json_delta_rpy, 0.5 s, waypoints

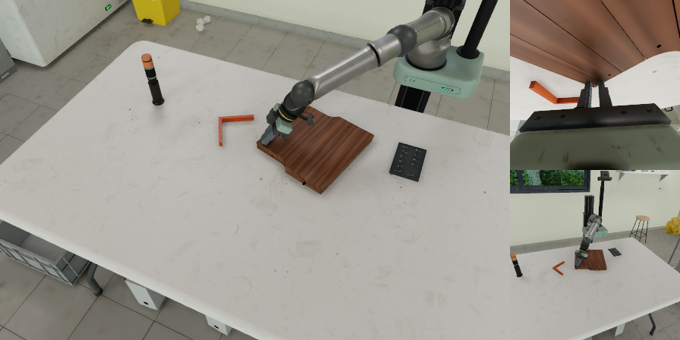R 732 -415 806, 27 -47 -84, 86 51 0, 12. Base. Camera 1635 2 1849, -56 -29 -77, -42 91 -3

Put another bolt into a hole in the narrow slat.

{"arm": {"position": {"x": -5.3, "y": 16.2, "z": 17.9}, "rotation": {"roll": 3.2, "pitch": 1.5, "yaw": -1.5}}, "base": {"forward": 0.0, "left": -0.6, "turn_left": 0.0}}
